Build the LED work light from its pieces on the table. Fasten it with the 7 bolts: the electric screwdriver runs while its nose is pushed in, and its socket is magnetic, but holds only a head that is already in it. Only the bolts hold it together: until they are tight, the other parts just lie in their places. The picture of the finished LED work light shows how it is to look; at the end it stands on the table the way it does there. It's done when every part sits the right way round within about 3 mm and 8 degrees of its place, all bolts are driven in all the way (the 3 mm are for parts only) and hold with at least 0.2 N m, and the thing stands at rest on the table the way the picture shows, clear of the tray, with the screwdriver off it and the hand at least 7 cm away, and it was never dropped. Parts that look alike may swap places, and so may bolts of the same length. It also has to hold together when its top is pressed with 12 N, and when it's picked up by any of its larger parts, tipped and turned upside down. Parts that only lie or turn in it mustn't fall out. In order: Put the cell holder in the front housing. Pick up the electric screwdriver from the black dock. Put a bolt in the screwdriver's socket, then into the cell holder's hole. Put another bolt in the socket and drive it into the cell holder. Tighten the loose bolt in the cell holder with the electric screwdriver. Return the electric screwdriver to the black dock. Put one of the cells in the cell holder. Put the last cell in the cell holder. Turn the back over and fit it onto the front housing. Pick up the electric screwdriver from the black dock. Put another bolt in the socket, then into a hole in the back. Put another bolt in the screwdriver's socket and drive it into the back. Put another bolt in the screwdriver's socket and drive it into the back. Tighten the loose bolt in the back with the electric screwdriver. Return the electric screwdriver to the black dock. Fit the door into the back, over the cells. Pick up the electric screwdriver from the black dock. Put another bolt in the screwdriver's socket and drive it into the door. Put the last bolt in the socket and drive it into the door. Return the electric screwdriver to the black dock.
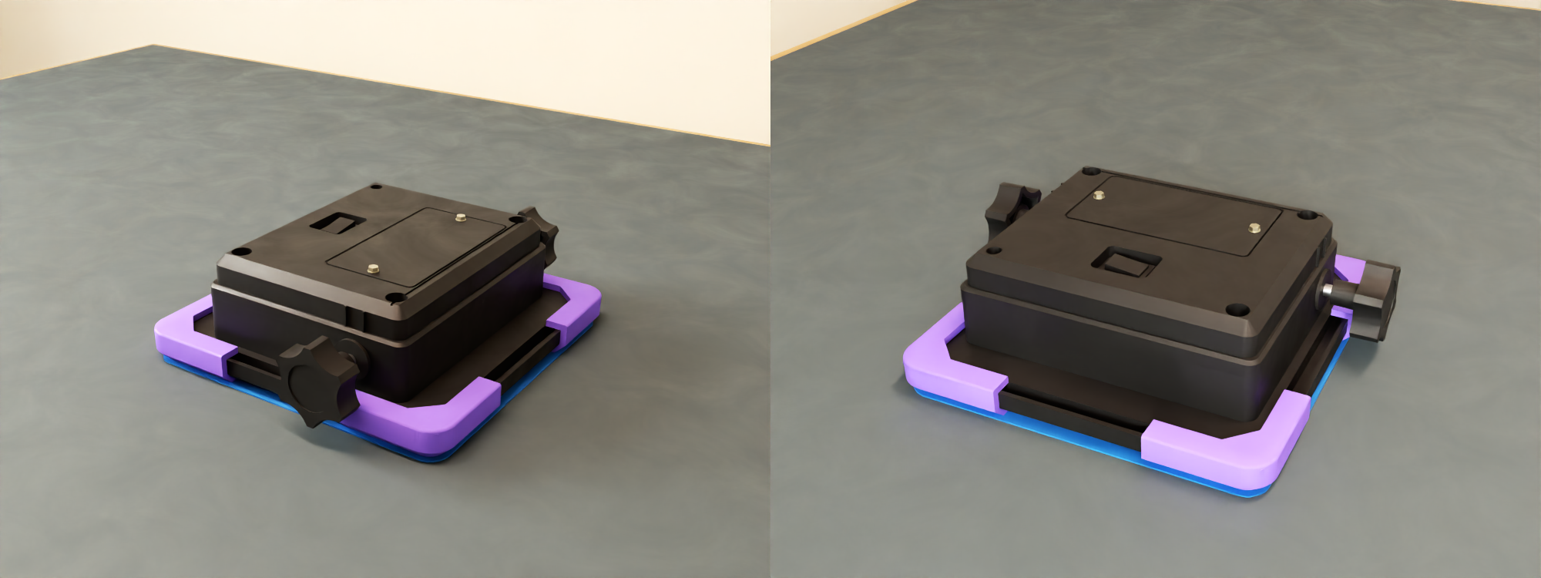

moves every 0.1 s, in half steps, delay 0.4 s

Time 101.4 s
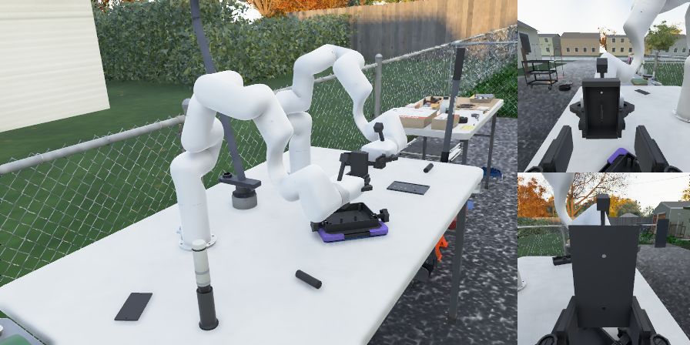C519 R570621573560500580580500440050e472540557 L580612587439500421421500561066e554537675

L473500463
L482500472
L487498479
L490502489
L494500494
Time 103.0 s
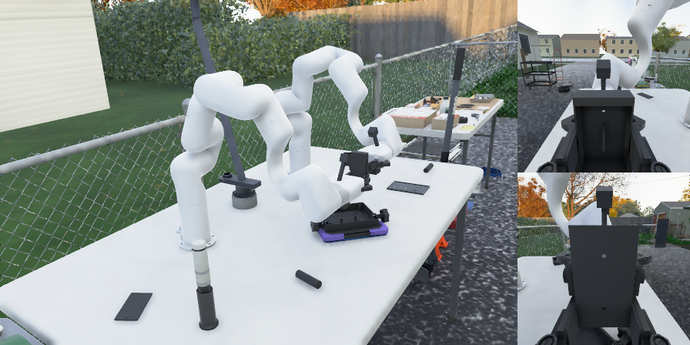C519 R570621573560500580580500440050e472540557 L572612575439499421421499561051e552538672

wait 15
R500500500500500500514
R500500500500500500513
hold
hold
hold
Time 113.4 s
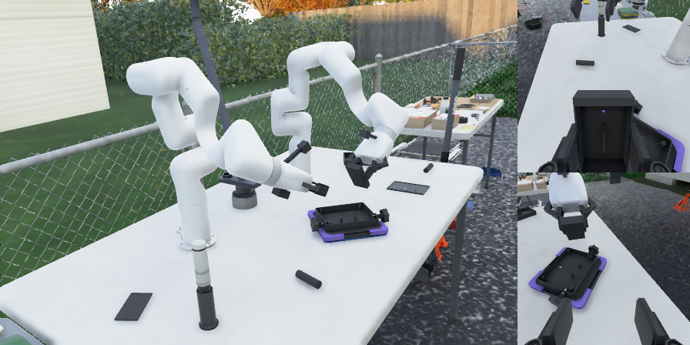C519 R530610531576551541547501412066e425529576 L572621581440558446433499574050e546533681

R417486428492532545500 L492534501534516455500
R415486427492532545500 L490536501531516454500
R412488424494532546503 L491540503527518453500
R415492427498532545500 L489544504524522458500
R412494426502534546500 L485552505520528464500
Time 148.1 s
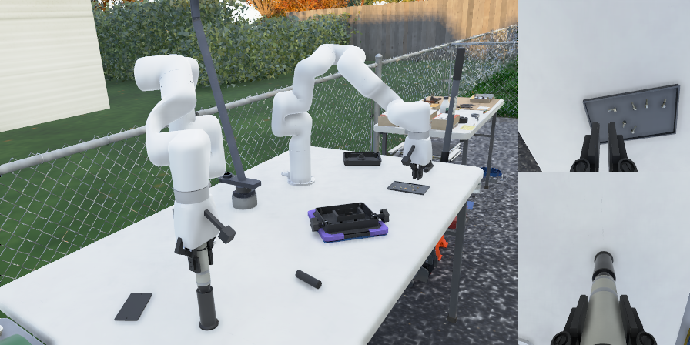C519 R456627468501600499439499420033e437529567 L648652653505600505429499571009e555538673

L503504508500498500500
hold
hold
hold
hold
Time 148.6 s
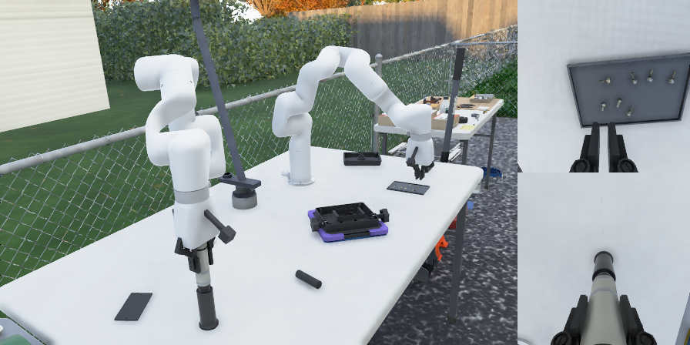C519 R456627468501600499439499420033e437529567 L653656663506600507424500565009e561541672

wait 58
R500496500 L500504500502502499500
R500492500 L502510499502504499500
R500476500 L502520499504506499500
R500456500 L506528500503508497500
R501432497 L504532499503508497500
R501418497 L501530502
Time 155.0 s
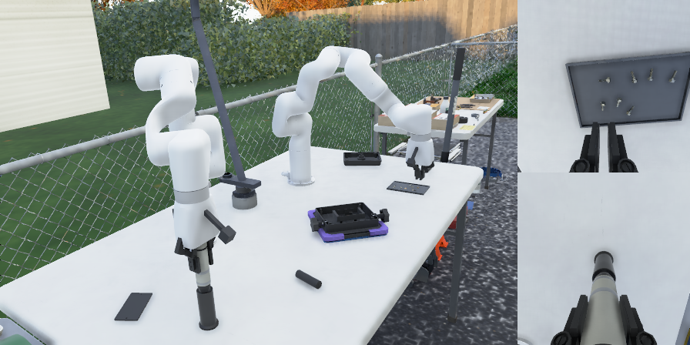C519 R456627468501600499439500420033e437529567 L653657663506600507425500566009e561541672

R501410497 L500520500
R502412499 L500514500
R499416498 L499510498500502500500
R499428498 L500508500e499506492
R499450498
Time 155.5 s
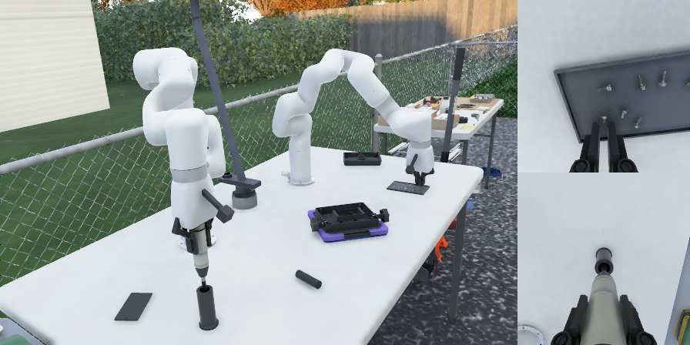C519 R456613468501600499439500420033e435528571 L654664663507599509428499569009e564544669

R499468498
R499484498
hold
hold
L501504502502500499492
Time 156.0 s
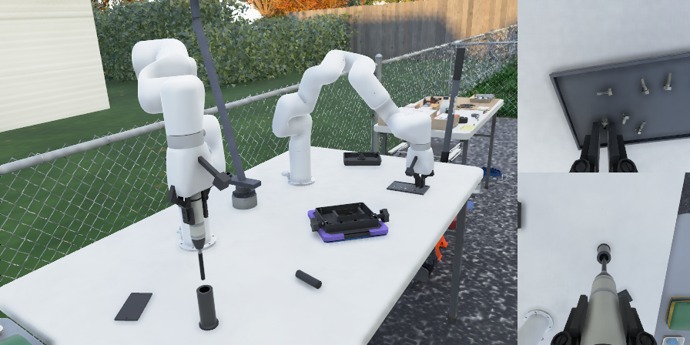C519 R456596468501600499439500420033e434528573 L654665663508599509428499570008e564545667

hold
hold
hold
hold
hold
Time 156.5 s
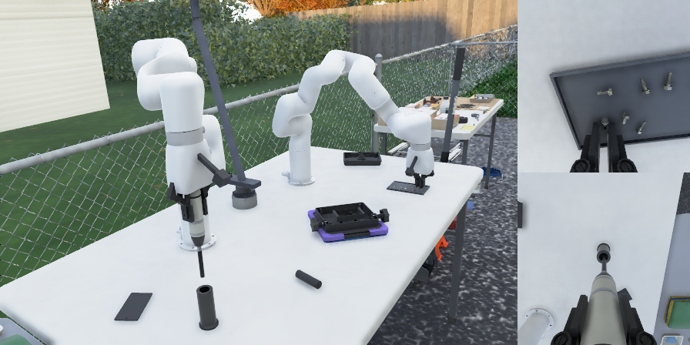C519 R456595468501600499439500420033e434528573 L654665663508599509429499570005e564545667

hold
hold
hold
hold
hold
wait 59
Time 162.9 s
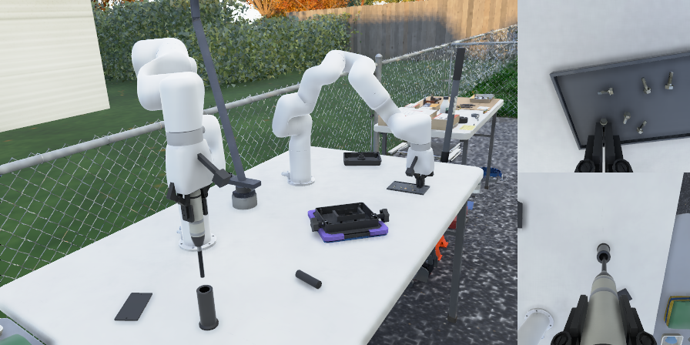C519 R456595468501600499439500420033e434528573 L654665663508599509428499570002e564546667

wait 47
R503496501
R506496506 L498502501
R515494514 L496496501
R531492530 L494486500499498503500
R549490545 L489474499494498506500
R563486561 L478466497487496513500
R571486575 L460466494477494520500
R575486578 L439472489466490530500
R573490579 L423474485458488537500
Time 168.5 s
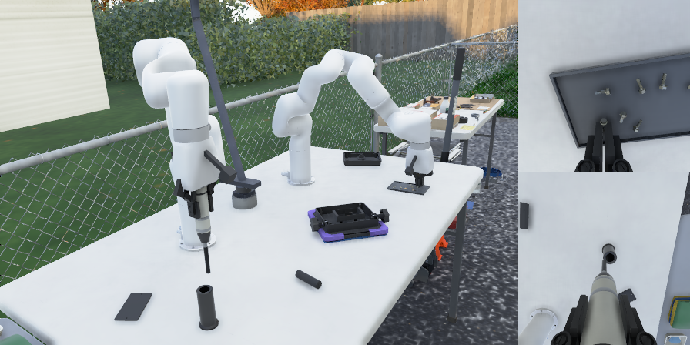C519 R461594472501600499439500420033e434528575 L653664663507599509428499569002e563545667

R571492582 L410472482453488541500
R570490582 L403472482449488542500
R568492583e492508534 L399472483448486540500
R566496584 L399472481447486539500
R566496585 L396472480450488533500
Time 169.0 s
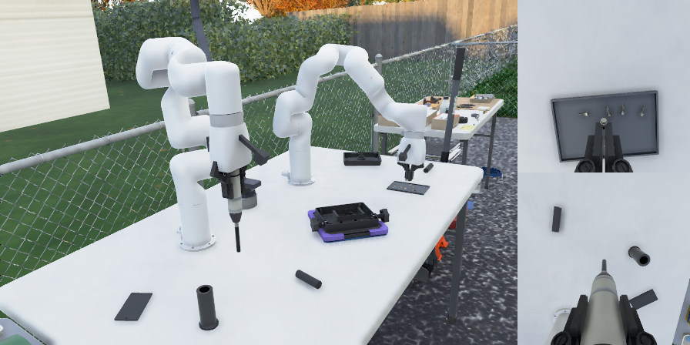C519 R481592494500600499439499421033e430530588 L637655660481596478422499563002e561536683

R566496584 L394476478453490530500
R567496587 L392478481458490527500
R568498589 L389480482462492525500
R566494592502500499500 L391482483467492521500
R563494593 L394486485470492518500
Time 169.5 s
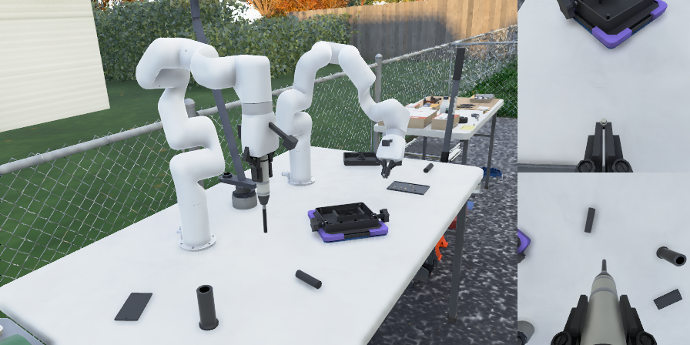C519 R496591513500600499439499421033e427532595 L614649655462571441416500555002e559533692

R560494592e501504510 L400492485475494515500
R561496594 L403496486480496511500
R563496593 L411502487484498509500
R559498590 L434504490489498506500
R557498590 L456506494493498504500
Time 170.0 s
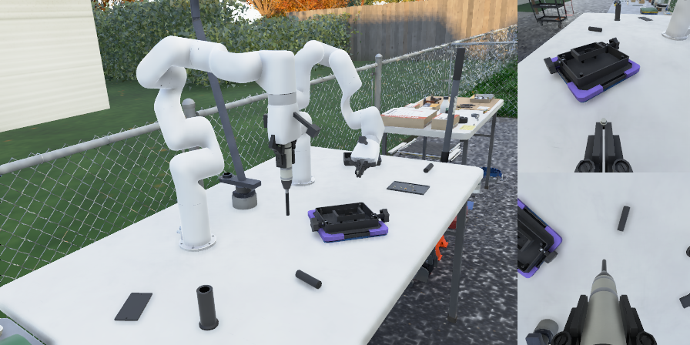C519 R512590537500600499439500421033e425533598 L586645651456543421412500548002e553531700

R554496592 L478504497496498501500
R554498592 L491502499
R556498597
R556496597
R556496597e539492477
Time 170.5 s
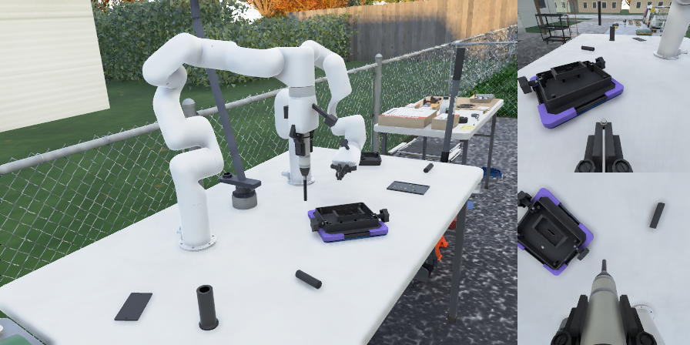C519 R528590561500600499439500421033e427533598 L569645648456531416411500546002e550530703

R555498596
R554502598
R551508597500500500500
R549510596
R547506598
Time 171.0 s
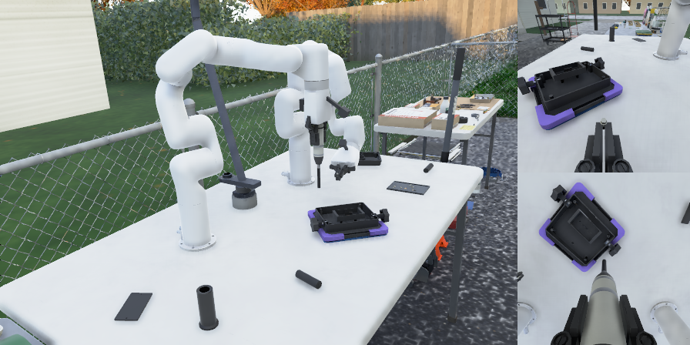C519 R542590586500600499439500421033e434531592 L568645648456531416411500546002e550530703

R549502604
R548504606502498499500
R545508605
R541508604
R533508599
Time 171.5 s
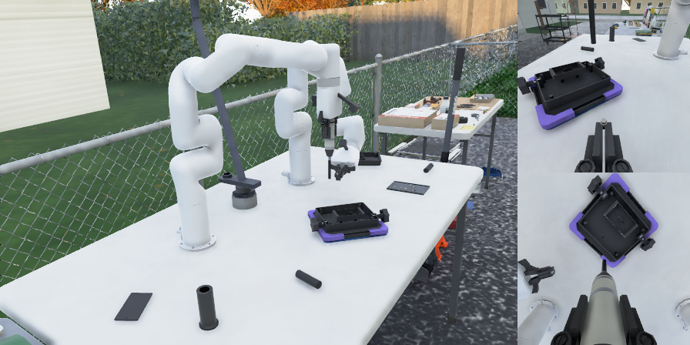C519 R554592611500600499439499421033e453530573 L568645648456531416411500546002e550530703

R524510585499500498500
R520508567
R513504544
R508500523
R501500510
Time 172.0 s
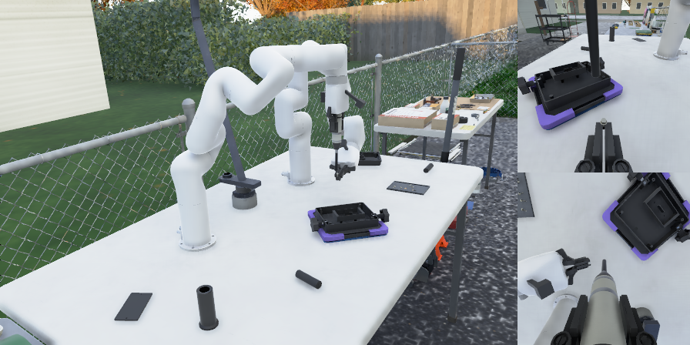C519 R565594637500600500440500420033e479542572 L568645648456531416411500546002e550530703

R501498502
hold
hold
hold
hold
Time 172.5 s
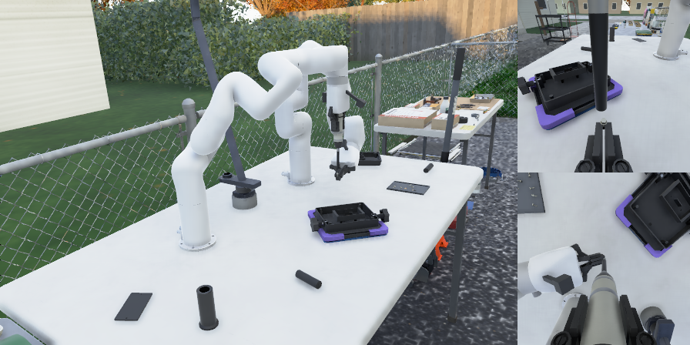C519 R567595645500600500439500421033e486548579 L568645648456531416411500546002e550530703

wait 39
R500500500
R500504500
R499512498
R499518498
R499516498
R498512501
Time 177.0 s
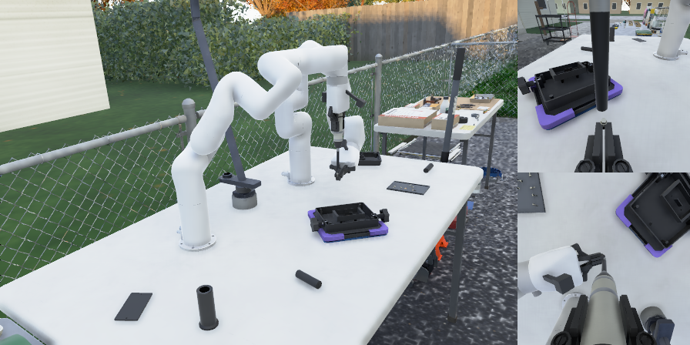C519 R567595645500600500440500420033e485548579 L568645648456531416411500546002e550530703

R500506500
R500504500
R500502500
hold
R500500500
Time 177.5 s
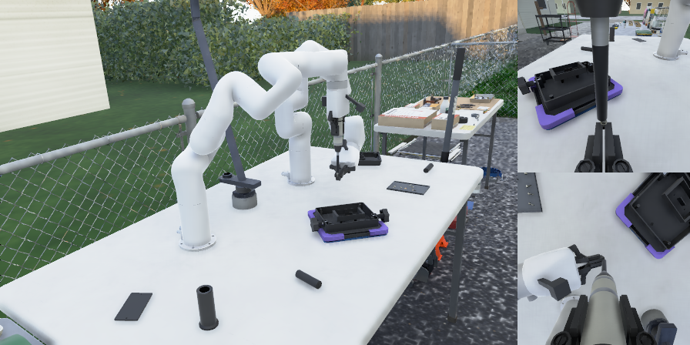C519 R567599645500600500439500420033e485547578 L568645648456531416411500546002e550530703

hold
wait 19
R498500501500504500500
R498500501500524500500
R498498501500546500500e498498501
R498500501500560500500
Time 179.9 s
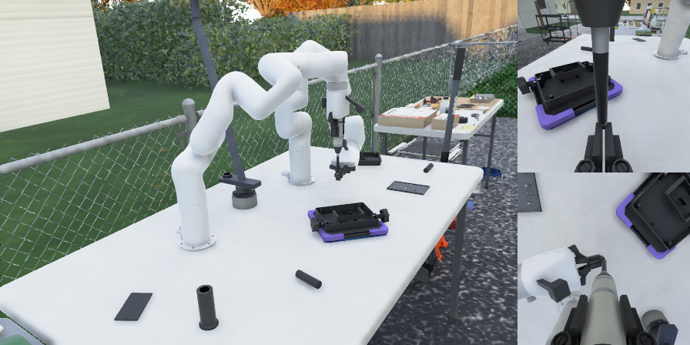C519 R567600645500600500439500420033e485547577 L568645648456531416411500546002e550530703

R499500498500566500500
R499498498500566500500
R499494498500568500500
R497496499500568500500
R497496499498572501500
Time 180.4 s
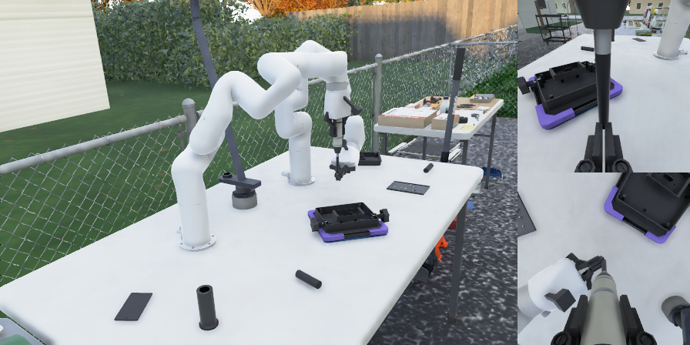C519 R567601645500600500417500445033e485547578 L568645648456531416411500546002e550530703

R498496501498572501500
R498496501500566500500
R498496501500528500500
R501496502500490500500e507506496
R501498502500478500500
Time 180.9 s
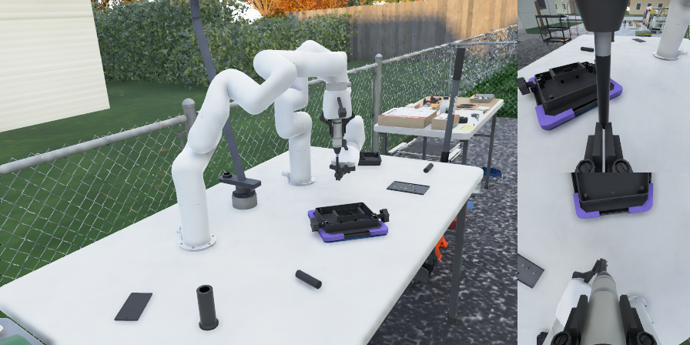C519 R566601645500600500401500511033e482544580 L568645648456531416411500546002e550530703

R500498500501486502500 L500500500
R500496500
R500494500
hold
hold
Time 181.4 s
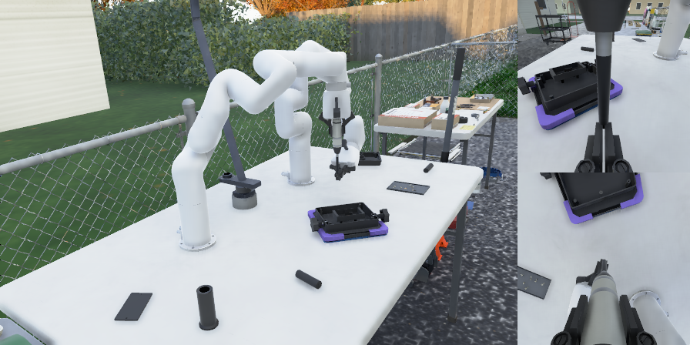C519 R566601645501600499401501516033e482545580 L568645648456531416411500546002e550530703

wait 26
L500502500500500500514
hold
hold
hold
L500500500500500500496
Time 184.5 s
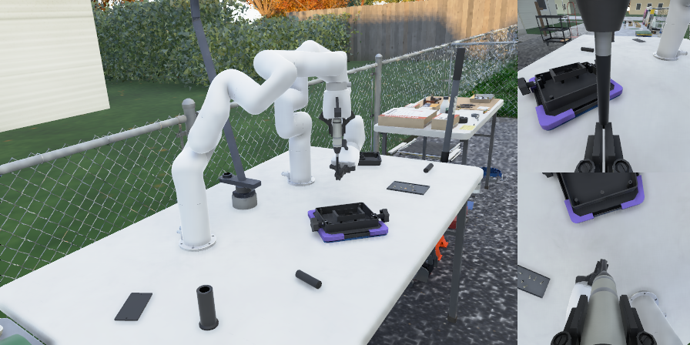C519 R566600645500600499401500514033e482545580 L568645648456530416411500546002e550530703

R499498498
R499492496
R500482494
R499476484
R503476465
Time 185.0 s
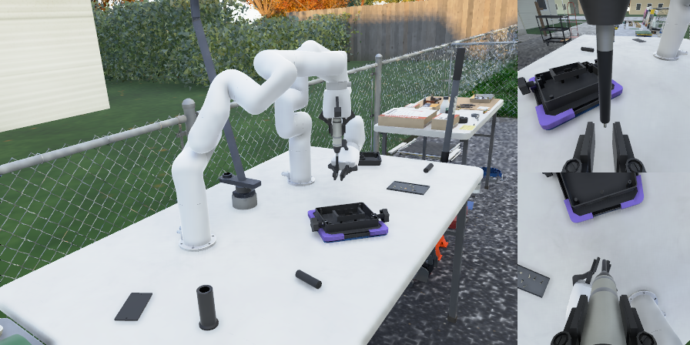C519 R566600645500600500401500514033e482545580 L568645648456530415411500546016e550530703

R506482441
R506492418
R505502401
R505510395
R506518391
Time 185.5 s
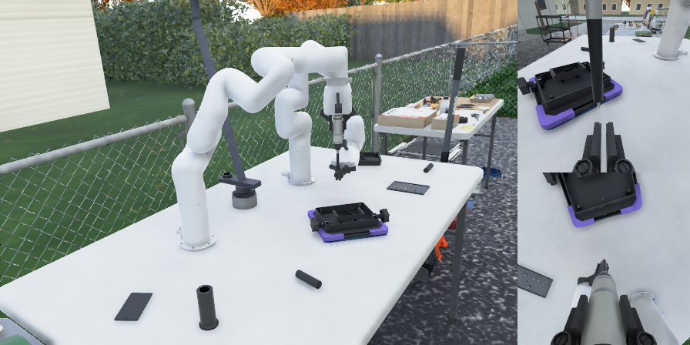C519 R567596640500600500401500514033e481544579 L568645648456530415411500546005e550530703

R506522392498500501500
R507524394
R508526392
R508526396
R506526411
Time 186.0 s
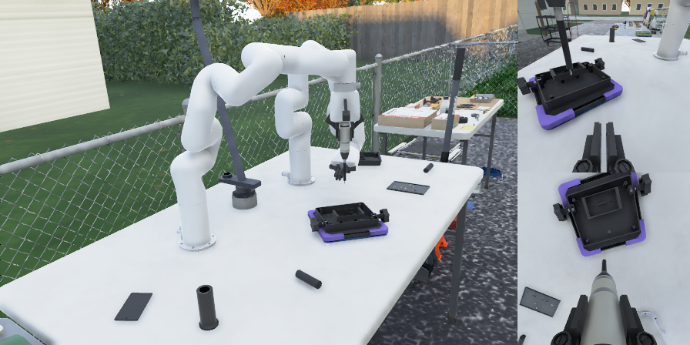C519 R568598614500600500401500514033e472538571 L568645648456530415411500546005e550530703

R508526428499500498500
R506528448e498502482
R504526467
R500522487
R499516498
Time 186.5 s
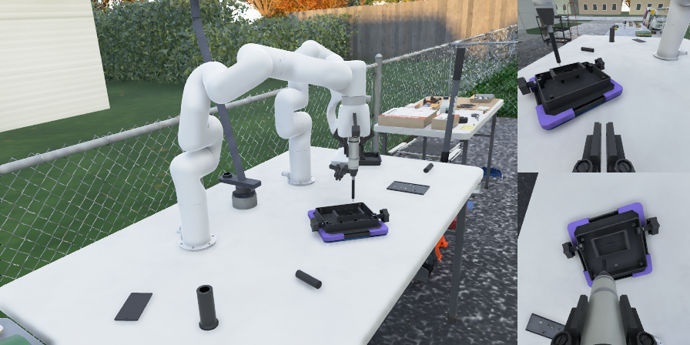C519 R571606587500600499401500514033e466535565 L568645648456530415411500546005e550530703

R499510498
hold
hold
hold
hold
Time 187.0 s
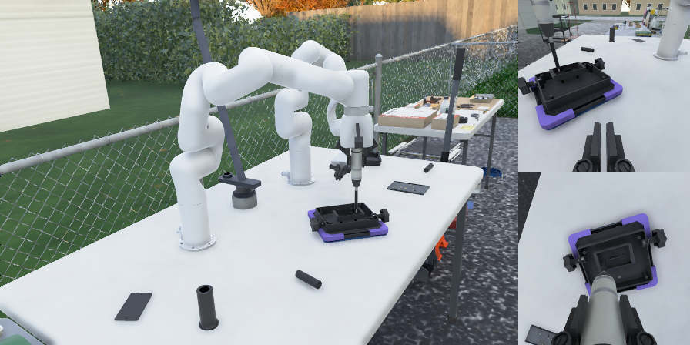C519 R571612583501600499401501514033e466536563 L568645648456530415411500546005e550530703

hold
hold
hold
hold
hold
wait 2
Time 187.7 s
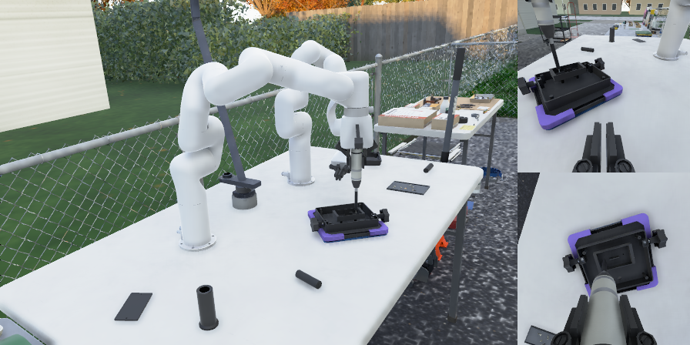C519 R571612583500600499401501514033e466536563 L568645648456530415411500546005e550530703

hold
hold
hold
hold
hold
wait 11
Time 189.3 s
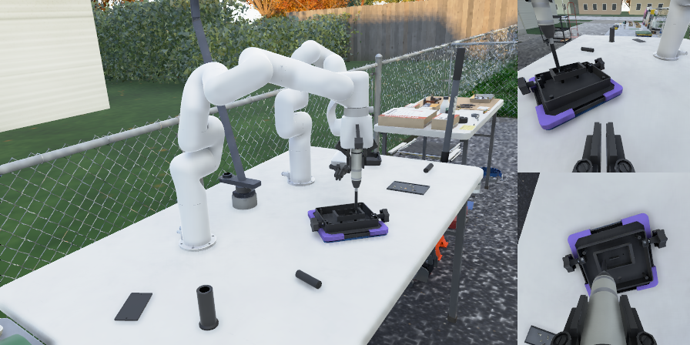C519 R571612583500600499401501514033e466536563 L568645648456530415411500546005e550530703

hold
hold
hold
hold
hold
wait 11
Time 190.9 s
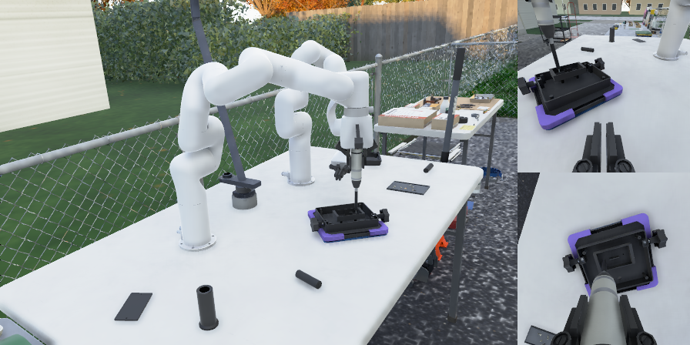C519 R571612583500600499401501514033e466536563 L568645648456530415411500546005e550530703

hold
hold
hold
hold
hold
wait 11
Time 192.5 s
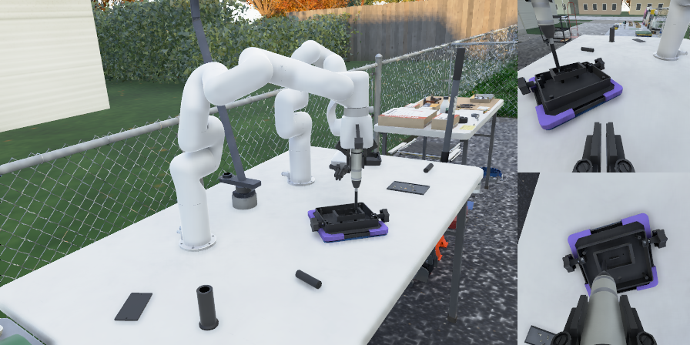C519 R571612583500600499401501514033e466536563 L568645648456530415411500546005e550530703

hold
hold
hold
hold
hold
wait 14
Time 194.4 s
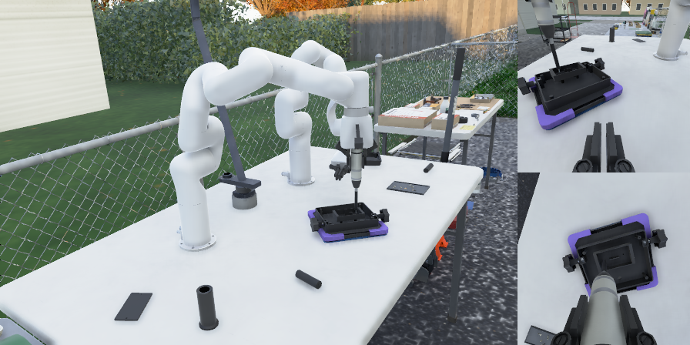C519 R571612583500600499401501514033e466536563 L568645648456530415411500546005e550530703

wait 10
R500500500
R498502501
R499506503
R499508503
R501510502
R500510500
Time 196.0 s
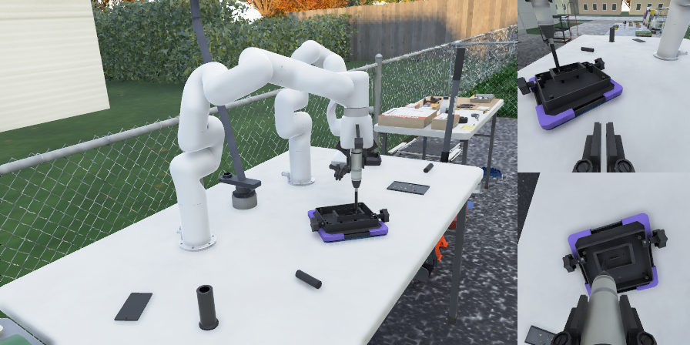C519 R571612583501600499401501514033e466536563 L568645648456530415411500546005e550530703

R500506500
hold
hold
hold
hold
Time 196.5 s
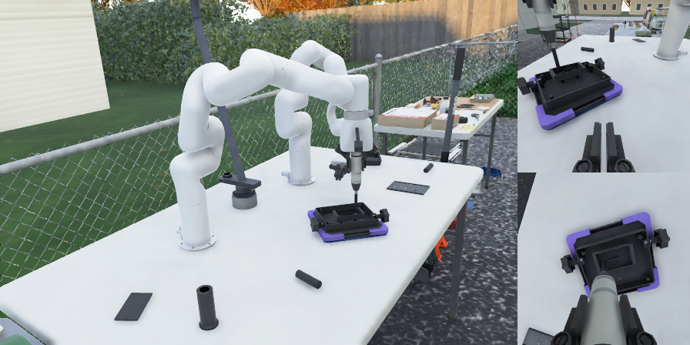C519 R571615583500600499401501514033e467536563 L568645648456530415411500546005e550530703

hold
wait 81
R500500500 L502500499502500499500
R501502502 L507500502506502498500
R499504503 L516500505513506494500
R498504501 L534500508523508486500
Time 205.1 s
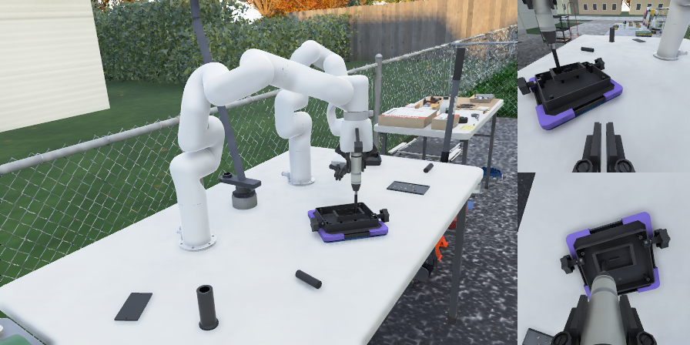C519 R571615583500600499401501514033e467536563 L568645648456530415411500546005e550530703

R500504500 L552500512535512478500
R499506498 L573500516547516470500
R497508499 L589502519554518465500
R496512499 L597506520554520461500
R496512499 L600510522554520459504
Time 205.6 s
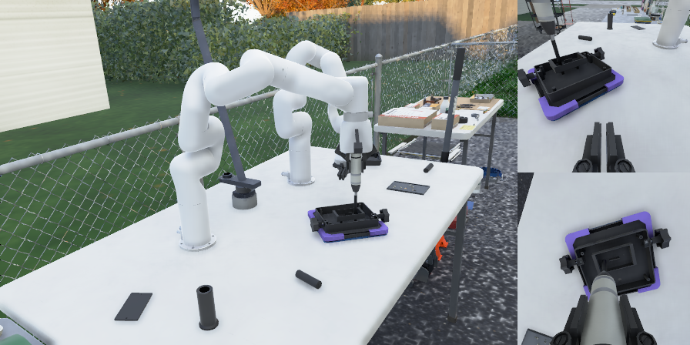C519 R571616584501600499401501514033e467536563 L573646649455543422413500550005e546529706

L609514523553520457500
R497510499 L611516522548518461500
L614518521542516463500
L616518520537516465500
L611520522532514468500
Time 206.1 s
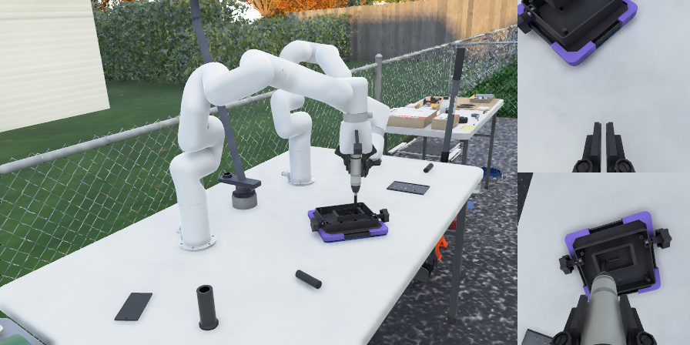C519 R570617584501600499401501514033e467536563 L596647655466584458423500563005e539529710

L609522523528512472500
L607524525523508475500
L605526524518508479500
L589522519514506485500e545524451
L568520513511504488500
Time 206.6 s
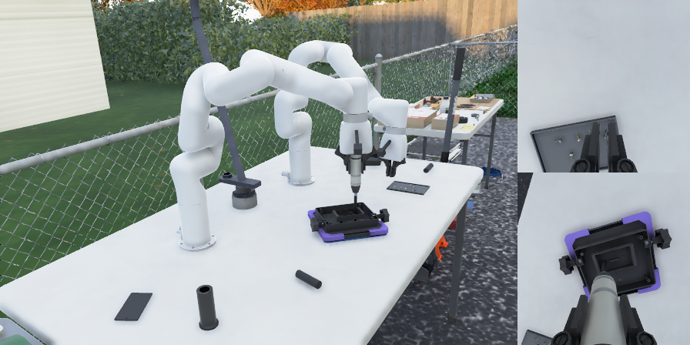C519 R570617583501600499401501514033e467536563 L625651660491599492432500573008e549530699

L545512508
L524508509503500497500
hold
hold
hold
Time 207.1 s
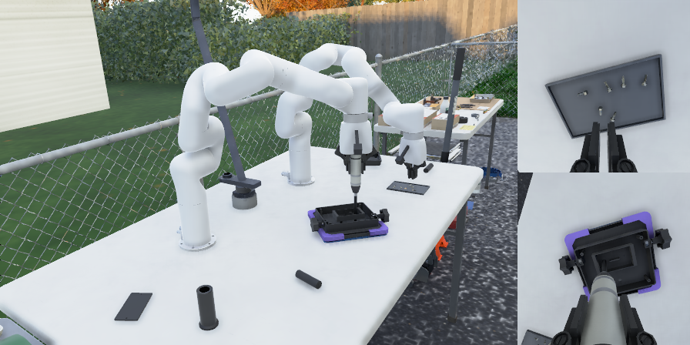C519 R570617583501600499401501514033e467536563 L648656665505600505436500577008e561535687

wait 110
L500502500
L500506500
R497506499 L498514501
R497500499 L498526501499498498500
R500494500 L498534501
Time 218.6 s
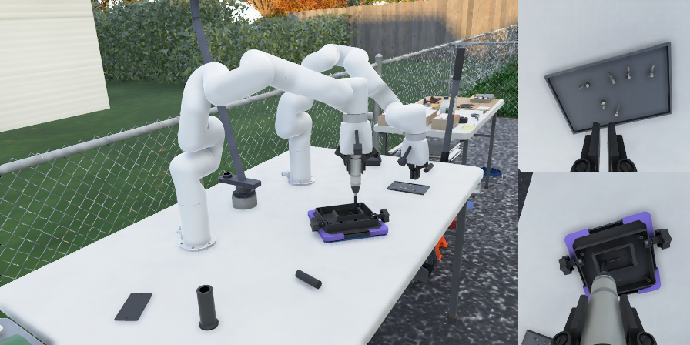C519 R570617583501600499401501514033e467536563 L650657665506600506436499577008e563536686

R500486500 L500532500499498498500
R502474499 L500524500
R502464499 L500516500
R503466501 L500512500
R499478503 L500508500
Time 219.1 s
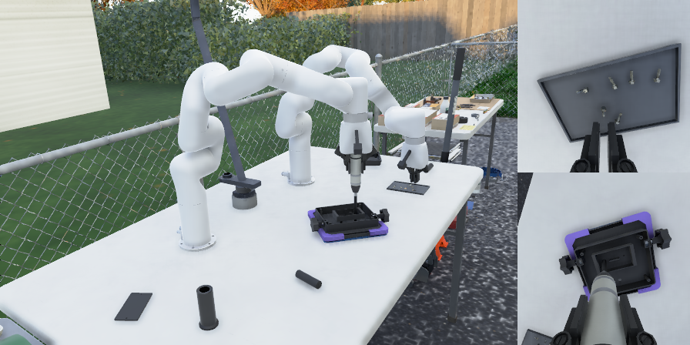C519 R570617583501600499401501514033e467536563 L649661665506600505435500576008e565538684

R500484500 L500504500
R500492500 L500504500
hold
hold
hold
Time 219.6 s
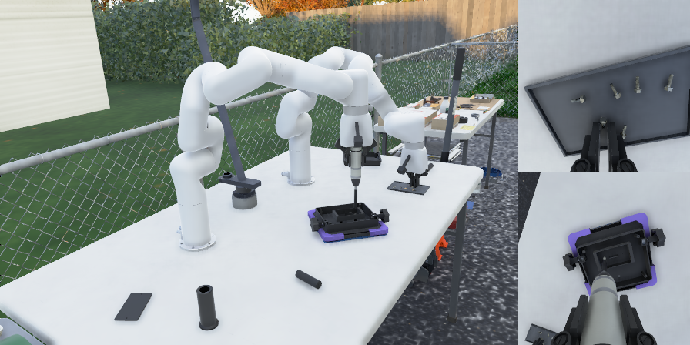C519 R571610584501600499401501514033e466535564 L649666665507600505435501576008e567539682

L500504500502500499495
hold
L500504500500500500500
hold
hold
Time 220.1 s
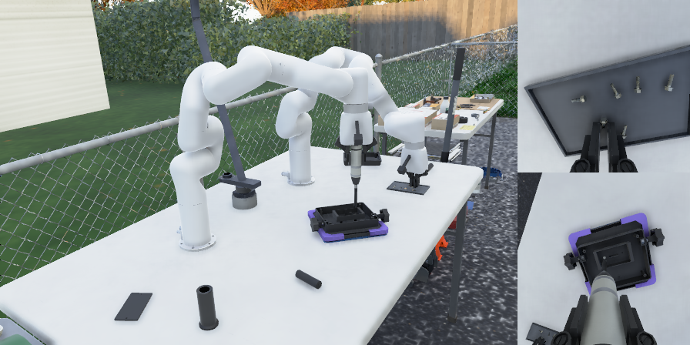C519 R571609583500600499401501514033e466535564 L649666665507600505435501576008e567539682

hold
hold
hold
hold
hold
